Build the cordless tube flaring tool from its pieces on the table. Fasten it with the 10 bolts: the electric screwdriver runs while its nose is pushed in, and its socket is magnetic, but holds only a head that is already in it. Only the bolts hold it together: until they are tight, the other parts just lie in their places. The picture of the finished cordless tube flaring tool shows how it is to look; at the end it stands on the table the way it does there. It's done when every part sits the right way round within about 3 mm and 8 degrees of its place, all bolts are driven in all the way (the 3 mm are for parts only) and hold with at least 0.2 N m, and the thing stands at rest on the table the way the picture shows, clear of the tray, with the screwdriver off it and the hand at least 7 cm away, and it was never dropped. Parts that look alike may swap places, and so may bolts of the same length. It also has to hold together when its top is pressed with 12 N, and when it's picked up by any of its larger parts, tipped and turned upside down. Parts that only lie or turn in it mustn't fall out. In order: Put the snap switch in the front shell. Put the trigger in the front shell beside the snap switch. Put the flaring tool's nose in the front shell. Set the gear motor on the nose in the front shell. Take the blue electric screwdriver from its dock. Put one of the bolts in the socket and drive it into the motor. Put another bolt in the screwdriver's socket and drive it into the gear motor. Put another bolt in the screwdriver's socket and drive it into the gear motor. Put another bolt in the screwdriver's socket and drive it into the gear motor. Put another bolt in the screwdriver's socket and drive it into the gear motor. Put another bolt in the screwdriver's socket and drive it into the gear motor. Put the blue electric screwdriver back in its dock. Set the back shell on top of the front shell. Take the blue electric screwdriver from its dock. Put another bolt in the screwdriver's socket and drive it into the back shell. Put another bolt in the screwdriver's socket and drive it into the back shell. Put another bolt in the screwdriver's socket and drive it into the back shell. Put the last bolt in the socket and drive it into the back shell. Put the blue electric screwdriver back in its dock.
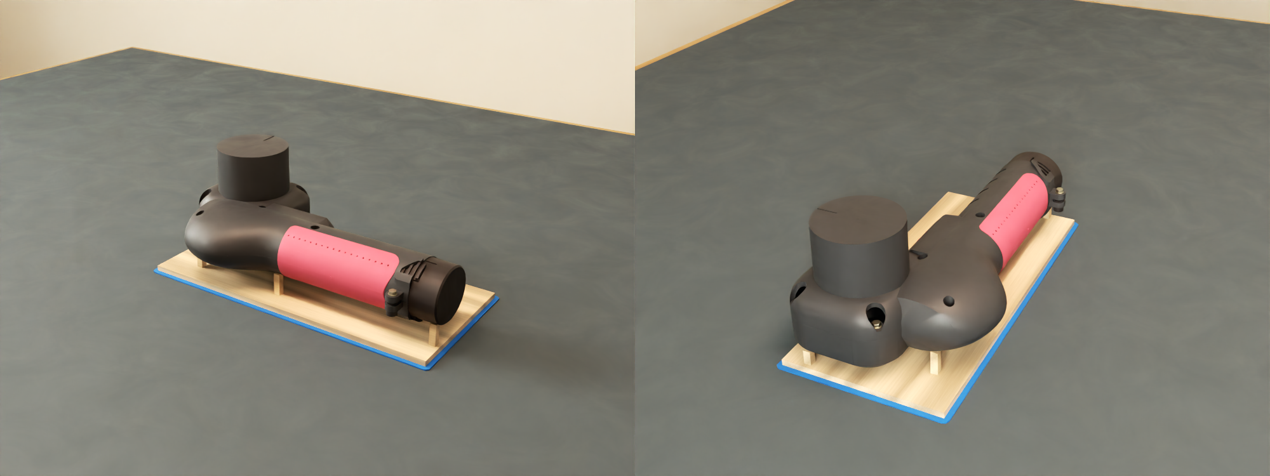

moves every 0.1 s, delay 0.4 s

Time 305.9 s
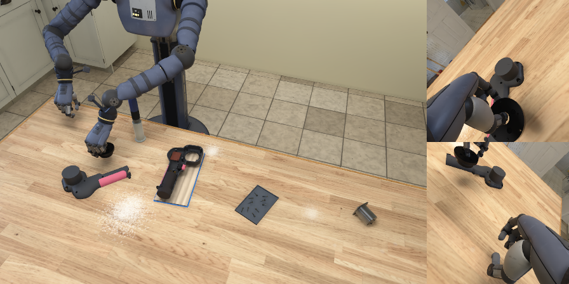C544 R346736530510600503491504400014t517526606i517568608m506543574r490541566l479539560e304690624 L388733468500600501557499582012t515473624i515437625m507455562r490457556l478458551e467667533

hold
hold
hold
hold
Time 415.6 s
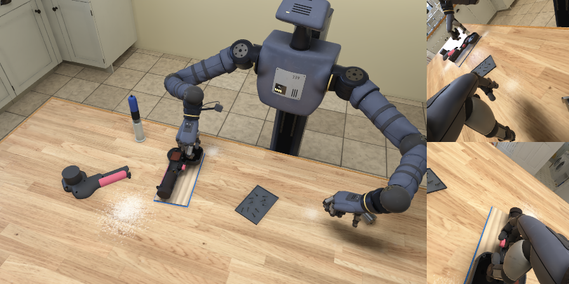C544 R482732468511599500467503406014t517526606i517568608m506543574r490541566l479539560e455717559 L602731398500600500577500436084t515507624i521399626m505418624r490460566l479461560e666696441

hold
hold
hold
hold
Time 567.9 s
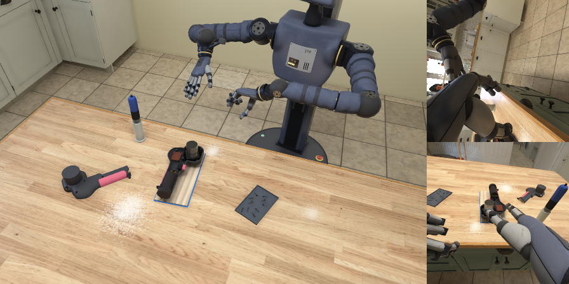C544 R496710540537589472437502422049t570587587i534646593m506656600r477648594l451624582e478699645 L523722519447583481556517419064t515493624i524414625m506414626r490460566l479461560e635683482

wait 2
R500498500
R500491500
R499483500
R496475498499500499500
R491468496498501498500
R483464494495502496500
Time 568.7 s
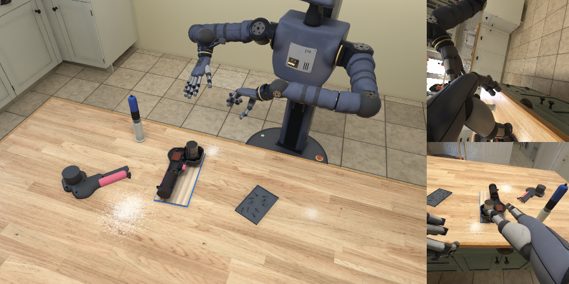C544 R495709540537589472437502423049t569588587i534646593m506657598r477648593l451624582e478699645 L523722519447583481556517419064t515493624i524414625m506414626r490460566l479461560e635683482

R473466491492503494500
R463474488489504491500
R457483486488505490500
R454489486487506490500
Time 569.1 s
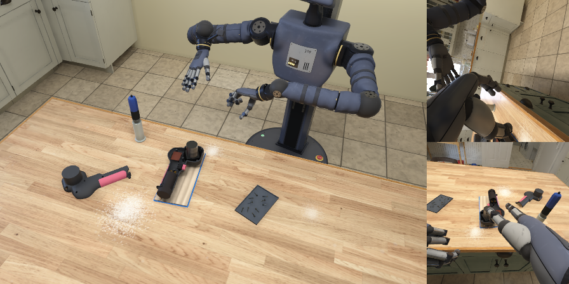C544 R493699539538588470436501423049t569588587i534646593m506657598r477648593l451624582e476700640 L523722519447583481556517419064t515493624i524414625m506414626r490460566l479461560e635683482

R454492486486506489500
R453494487486506489500
R453496486486506489500
R454498485486507489500
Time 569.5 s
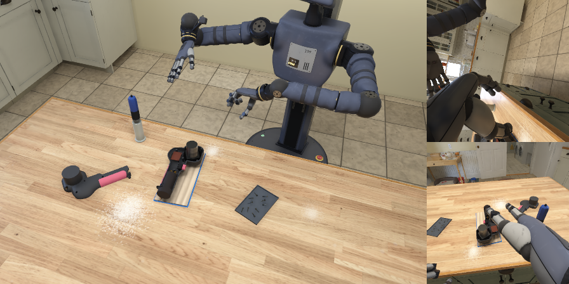C544 R476686532547575453431498427049t569588587i534646593m506657598r477648593l451624582e476702636 L523722519447583481556517419064t515493624i524414625m506414626r490460566l479461560e635683482

R455500485487507489500
R455502486487506490500
R455504486486506490500
R454506485486507489500
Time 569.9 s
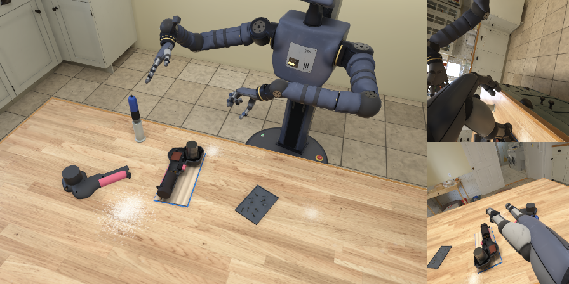C544 R455683526554554435425496434049t569588587i534646593m506657598r477648593l451624582e477708630 L523722519447583481556517419064t515493624i524414625m506414626r490460566l479461560e635683482

R454507484486507489500
R455509484486506489500
R459515484488506490500
R469527486491505492500
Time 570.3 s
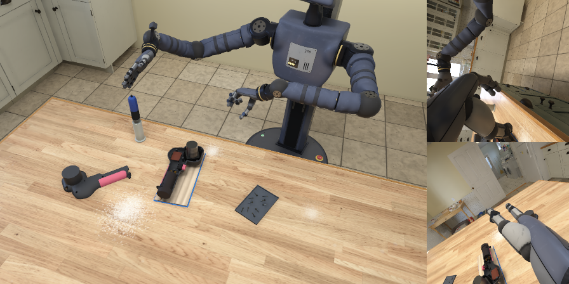C544 R438683520555534423419496441049t569588587i534646593m506657598r477648593l451624582e477712621 L523722519447583481556517419064t515493624i524414625m506414626r490460566l479461560e635683482

R480535490493503495500
R492537494
R503532496
R512520494500501500500
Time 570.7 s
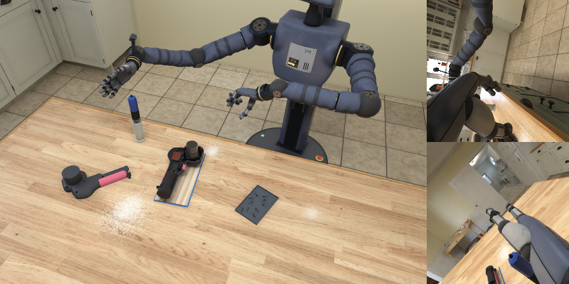C544 R418687512551508414414499449049t569588587i534646593m506657598r477648593l451624582e479711605 L523722519447583481556517419064t515493624i524414625m506414626r490460566l479461560e635683482

R517508491
R519501489
R519499488
R519499488e504511506
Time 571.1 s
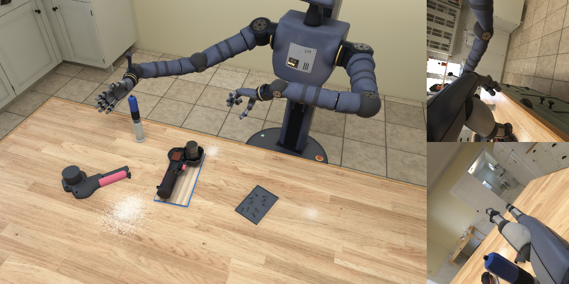C544 R414703509549500413413500451049t569588587i534646593m506657598r477648593l451624582e482717599 L523722519447583481556517419064t515493624i524414625m506414626r490460566l479461560e635683482

R517499489
R514499493
R511500495
Rt501499500
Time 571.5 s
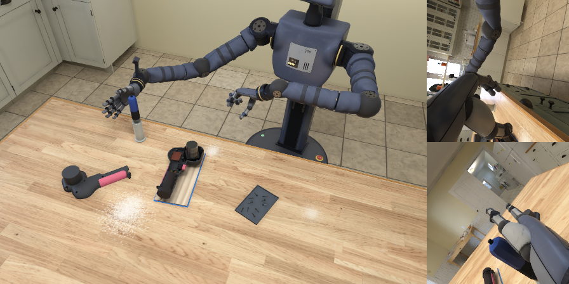C544 R422704504549500413413500451049t569588587i534646593m506657598r477648593l451624582e485723601 L523722519447583481556517419064t515493624i524414625m506414626r490460566l479461560e635683482

R502500499
hold
Rt499500500
hold
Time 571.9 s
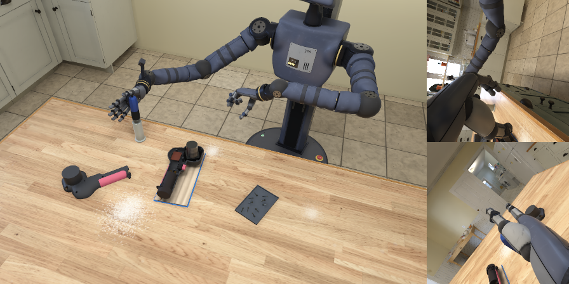C544 R427704501549500413413500451049t569588587i534646593m506657598r477648593l451624582e486726602 L523722519447583481556517419064t515493624i524414625m506414626r490460566l479461560e635683482

hold
Rt500501499i499496505m500498502r500499501
Rt499503497i494475518m500484514r501492508l501498502
Rt497505496i491451517m499457521r505471520l506486512
Rt496506495i491446507m499438511r508451516l512466516
Rt497505496i494461494m499448498r508445506l515454507
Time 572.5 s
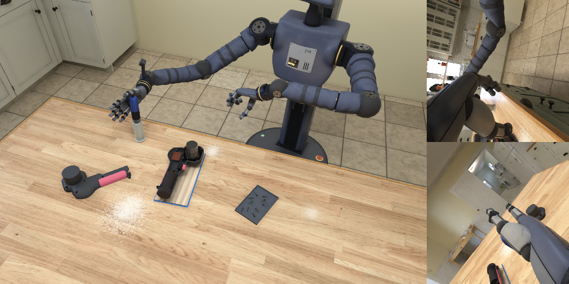C544 R428704501549500413413500451048t568588587i534645594m506656599r477648593l451624582e486726602 L523722519447583481556517419064t515493624i524414625m506414626r490460566l479461560e635683482

Rt499503497m500471492r505462494l511464497
Rt499502498i499493497r502480494l505479493
Rm500496498r500492496
Rt499500501l501496499
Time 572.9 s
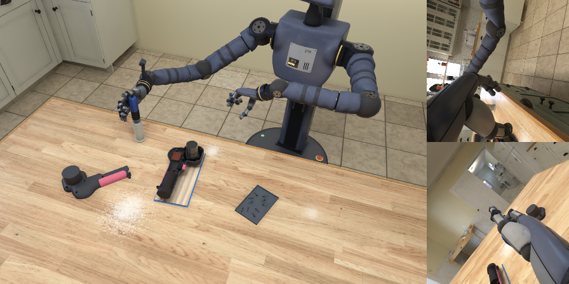C544 R428704501549500413413500451000t566593582i525592610m505603618r484608613l460599598e486726602 L523722519447583481556517419064t515493624i524414625m506414626r490460566l479461560e635683482

Rt500501500i500497499m500496498r500496498l501496499
R500500500i500487492m500486492r501486492l502489493
R500500499t500500499m500486492
R499500499i500488492m500487491r501488491l501491493
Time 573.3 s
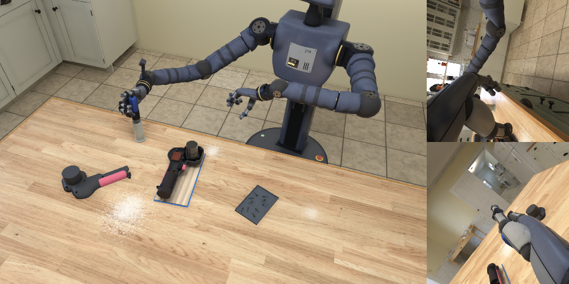C544 R428704501549500413413500451000t564595580i523581605m505584611r486579606l468569591e486726602 L523722519447583481556517419064t515493624i524414625m506414626r490460566l479461560e635683482

R499500499i500490491m500488490r501490490l499503502
R499499499i500491491m500490490r500491490
R499500499i500492490m500491489r500492489
Ri500494490m500493489r500493489
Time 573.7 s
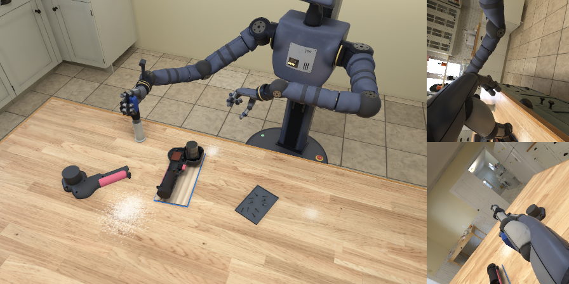C544 R428704500549500413413500451000t564596580i523569598m505571603r487566598l470560586e486726602 L523722519447583481556517419064t515493624i524414625m506414626r490460566l479461560e635683482

R500500499i499494490m500493488r500494489
R499499499i500500501m500493488r500501502
R498500499i500500501m500494490r500500501l501498498
R498500500i500500499m500500499r500499499l501497498
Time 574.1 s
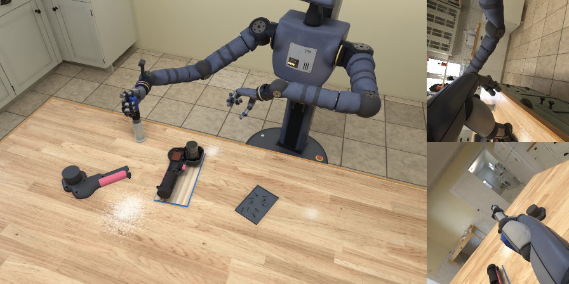C544 R427704500549500413413500451000t564595579i523558587m505559590r488555586l469564588e486725601 L523722519447583481556517419064t515493624i524414625m506414626r490460566l479461560e635683482

R499500500i500499498m500499499r500499498
R499500500501500500500i500499498m500499498r500499498l500497498
Ri500499497m500499497r500499498l500497498
Ri500498497m500499497r500499497l500497498
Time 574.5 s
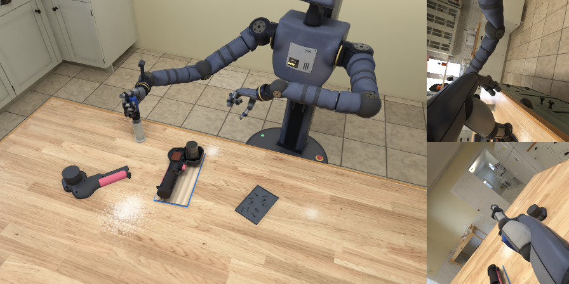C544 R427704499549500413413500451000t565595579i522556584m505552582r488553584l469562587e486725600 L523722519447583481556517419064t515493624i524414625m506414626r490460566l479461560e635683482

Rl500497498
Rr500499498
Rr500499498
Rl500499499
hold
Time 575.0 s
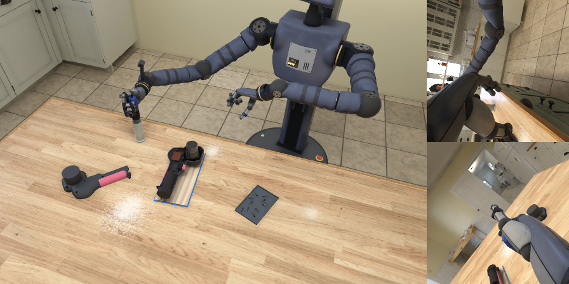C544 R427704499549500413413500451000t565595579i522555583m505553583r488552582l470559585e486724600 L523722519447583481556517419064t515493624i524414625m506414626r490460566l479461560e635683482

Rm500499497
Rl501499499
hold
R499498500
R498496498l500499499
R498493498m500499497r500499498
R499492499i500499497l500499499
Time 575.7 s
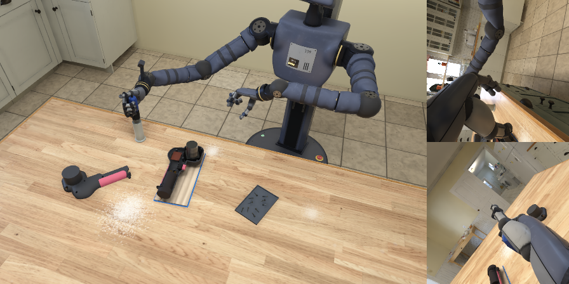C544 R427704499549500413413500451000t565595579i522554583m505552582r488552582l470556582e486724600 L523722519447583481556517419064t515493624i524414625m506414626r490460566l479461560e635683482

R500494500m500499497r500499498l500499499
R501497500
Ri500499497m500499497r500499498l500499499
R501498500501500501500
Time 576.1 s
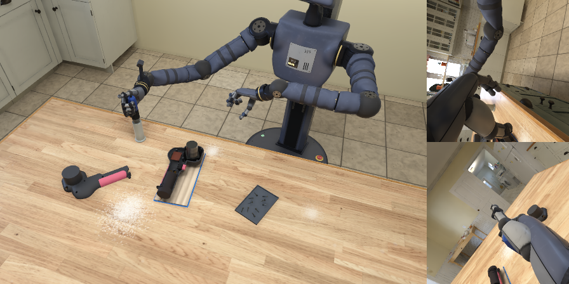C544 R426702498549500413413501451000t565595579i522554582m505552582r488551581l470555581e486723599 L523722519447583481556517419064t515493624i524414625m506414626r490460566l479461560e635683482

Rm500499497r500499498l500499499
Ri500499497
R500499500500500500500i500499498m500499498r500499498l500499499
Rt499499502i500497497
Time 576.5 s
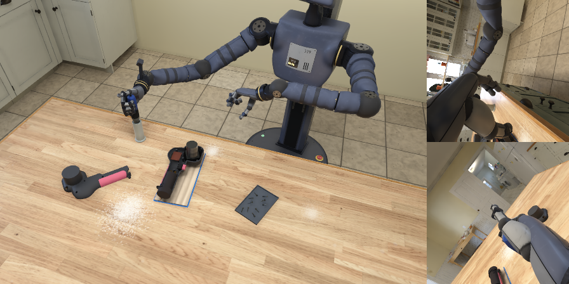C544 R426702498549500413413500451000t565595579i522554582m505551582r488550581l470554580e486723599 L523722519447583481556517419064t515493624i524414625m506414626r490460566l479461560e635683482

Rt496492510i500495494m500496495r500499498l500499499
Rt487482518i499492488m500494491r501494492l502493496
Rt475475521i499489485m500490487r501490487l504487488
R501499501t474480513i499493486m501493487r502489484l505486478
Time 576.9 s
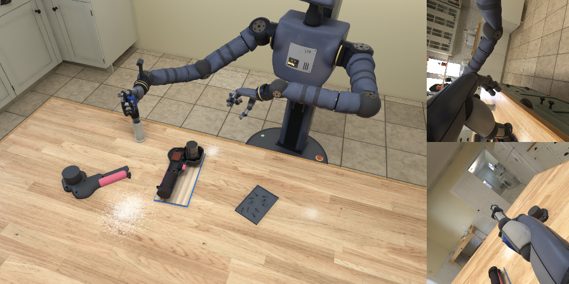C544 R426702497549500413413500451000t565595579i522553582m505551582r488550581l470553580e486723598 L523722519447583481556517419064t515493624i524414625m506414626r490460566l479461560e635683482

Rt478490506m501495491r501491485l506491481
Rt487496501i499499491m501498491r501497484l505495480
Rt489498501i500500485m501499490r501499483l504498479
Rt491498501i500501484m501500485r501500482l503499478
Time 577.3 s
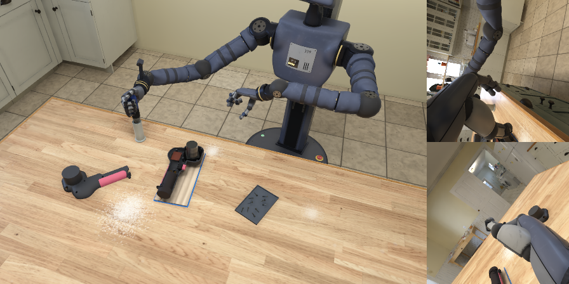C544 R426702497549500413413500451000t551573600i521544575m505543576r489542575l473544575e486723598 L523722519447583481556517419064t515493624i524414625m506414626r490460566l479461560e635683482

Rt492497500i500502483m501501484r501501481l503501478
R498501504t494498499i500503485m501502485r501503482l503503478
R501500502i500503486m500504487r501503483l502505478
Rt497500500i500504487m500504486r501503483l502506477
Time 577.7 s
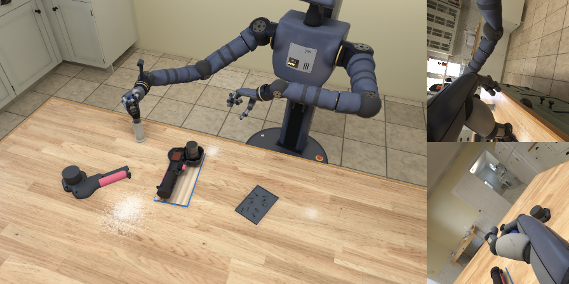C544 R427701497549498413413500451000t540566601i520541576m505540576r489537573l475537571e486723598 L523722519447583481556517419064t515493624i524414625m506414626r490460566l479461560e635683482

Rt497500500i500505486m500505486r501504482l502507476
Rt497501500r501505481
Rt497502499i500506485m500506485r500505480l502507478
Rt498503500l501507477
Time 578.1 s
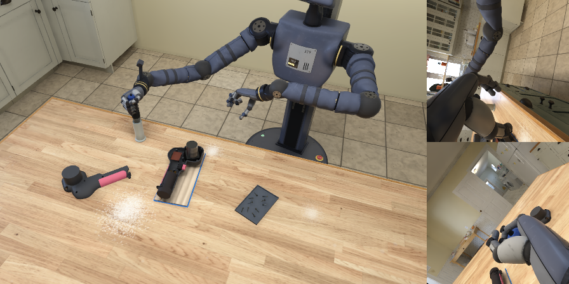C544 R426702497550499413413498450000t536562601i521540571m506538571r490536570l476534569e486723597 L523722519447583481556517419064t515493624i524414625m506414626r490460566l479461560e635683482

Rt498504500i500505485m499507484r500505480
Rt498504499i500505484r500505479l501507477
Rt498504499i500505483m499506484
Rt498505499i500505484r500505478
Rt499505499i500505484
Rt499506498i499505483m499506483
Rt499507497r499505478
Rt498508496
Rt498509496i500505482m499506482
Rt498509495l502506477
Rt498510494l501508476
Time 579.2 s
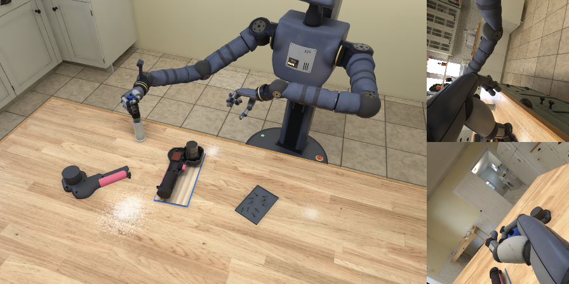C544 R426702497550499413413498450000t538561604i520540570m506538570r490535569l477534568e486723597 L523722519447583481556517419064t515493624i524414625m506414626r490460566l479461560e635683482

Rt498511493m499506482l503506477
Ri500505482
Rt497511493m499506481
Rt496512493l502506477
Rt496512492l502506478
Rt496512492r499505479l501506477
Rt497513492r499505478l501506478
Rr499505479
Rt498513492r499505478l501505477
R501498502
R501492502m499506480r500505479
R501484502t496514491r500505478l501505478
R502476502r500505479
R502472501t495514490r499505478
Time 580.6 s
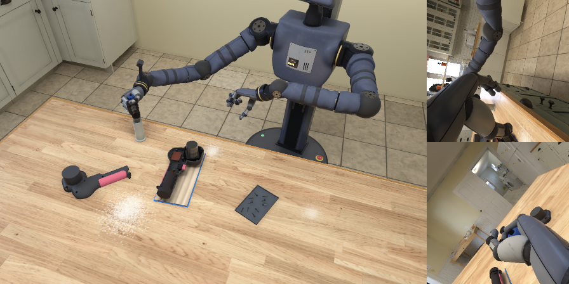C544 R426702497550499413413498450000t538564602i520540570m506538570r490534568l477533568e486723597 L523722519447583481556517419064t515493624i524414625m506414626r490460566l479461560e635683482

R502472500t497514490r499505479l501505478
R502473501t497514490r499505478
R502474501r499505479
R502473501
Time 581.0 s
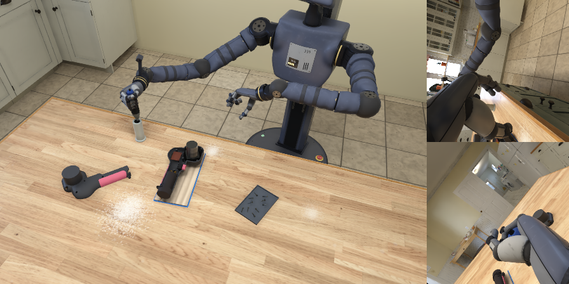C544 R426694497549499413413497451000t538564602i520540570m506538570r491534568l477533568e484720598 L523722519447583481556517419064t515493624i524414625m506414626r490460566l479461560e635683482

R502472501t497513491
R502472500t496513492r500505478
R502477500r500505479
R501484501
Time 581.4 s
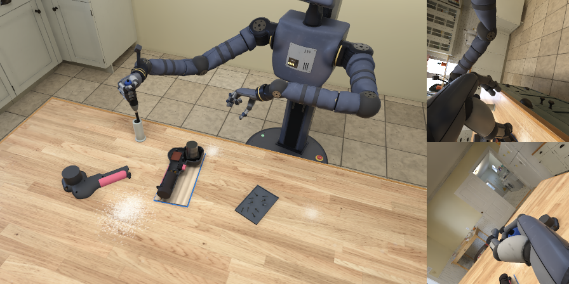C544 R426684497549499413413497451000t538564601i520540570m505538570r490534568l477533568e483716598 L523722519447583481556517419064t515493624i524414625m506414626r490460566l479461560e635683482

R500492501503501499500
hold
hold
R501498500
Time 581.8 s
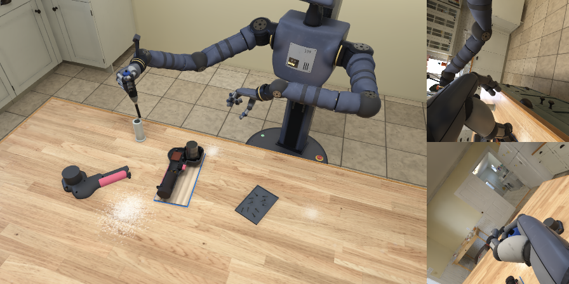C544 R427674497549500413413499451000t537564602i520540570m505538570r491534568l477533568e481710597 L523722519447583481556517419064t515493624i524414625m506414626r490460566l479461560e635683482

hold
Rt496512492
R501498500 L501498500
R501492500e499492502 L501493500
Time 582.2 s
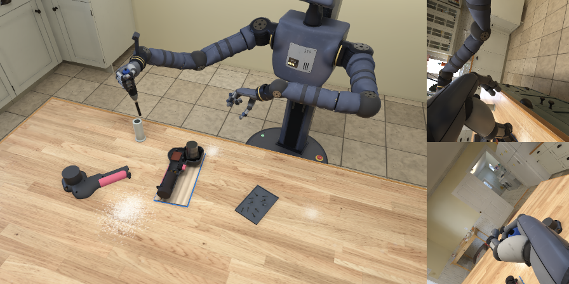C544 R427674497548500412412501452000t537564602i520540570m505538570r491534568l477533568e480710597 L523722519447583481556517419064t515493624i524414625m506414626r490460566l479461560e635683482

R501486500e499485502 L501487500e500487500
R501484501 L501485501
R501489501t497512493l500506478e500490501 L501490501e500490500
hold
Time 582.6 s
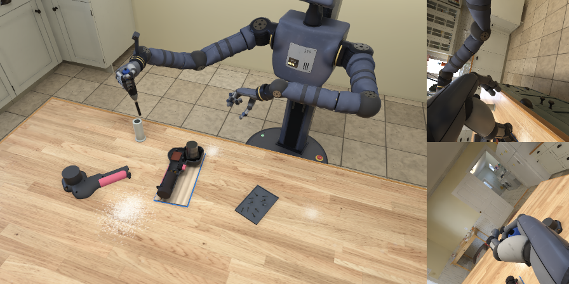C544 R427672497549500413413501451000t537564602i520540570m505538570r491534568l477533568e480708597 L523721519447583481556517419064t515493624i524414625m506414626r490460566l479461560e635682482

hold
R500500501t497512492 L500501500
Rl501506478
hold
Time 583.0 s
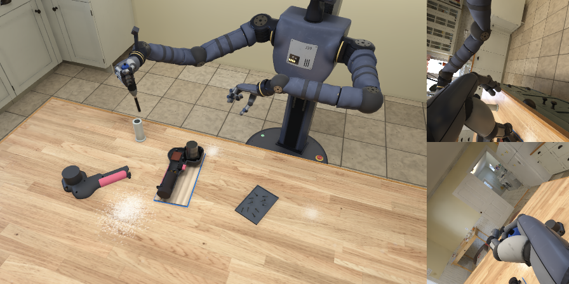C544 R427668497548500412412501452000t537564602i520540570m505538570r491534568l477533568e480704597 L523716519447583481556517419064t515493624i524414625m506414626r490460566l479461560e635678482

Rm498506480
B501500498
R497499506501501501500t496511493 L498500503500501500500 B505500488
R490499519501503501500 L492500509500503500500 B510500472
R481500534500505500500r499506479 L485500516500505500500 B515499458
